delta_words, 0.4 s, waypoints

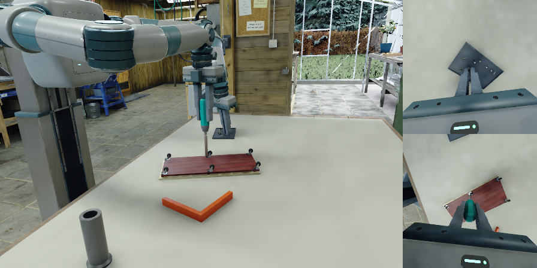R 0 235 923, 0 100 0, 82 0 -58, 28. L 97 378 1210, 14 99 10, -59 0 81, 6. Base. Camera 1156, -2 30 95, 100 5 0

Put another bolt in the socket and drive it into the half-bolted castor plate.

R left 2 down 2 tipaway 0 close 28 L down 3 tipaway 0 open 3 B500500500
